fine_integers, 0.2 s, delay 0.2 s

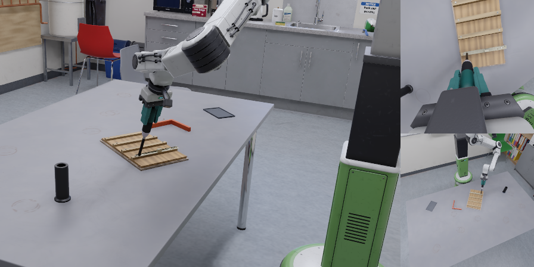R 626 62 182, 30 -20 -93, -53 -85 1, 30. Base. Camera -20 1425 682, 30 -89 -34, -94 -34 7
62551,6230,18212,28736,-8129,5353,3037,0,0,0

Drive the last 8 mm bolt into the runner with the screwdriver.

62007,6605,18370,28547,-8069,5816,0,4,-6,-2
